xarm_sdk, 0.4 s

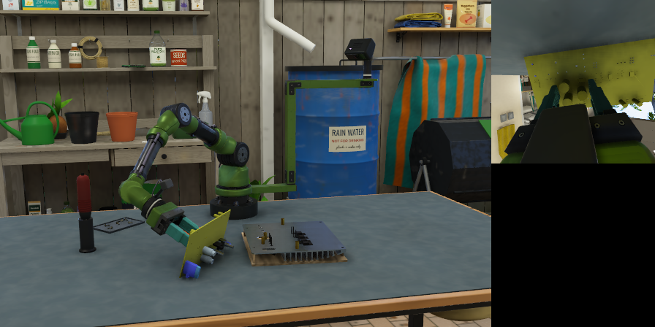R 495 -190 76, 48 72 -50, -84 53 -5, 57. Camera 1863 -316 510, -97 19 -17, 19 98 -1
arm.set_servo_cartesian([494.9, -189.5, 76.4, -174.2, 59.6, -117.3])
arm.set_gripper_position(519)

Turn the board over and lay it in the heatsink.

arm.set_servo_cartesian([494.9, -189.5, 76.5, -174.3, 59.4, -117.4])
arm.set_gripper_position(329)
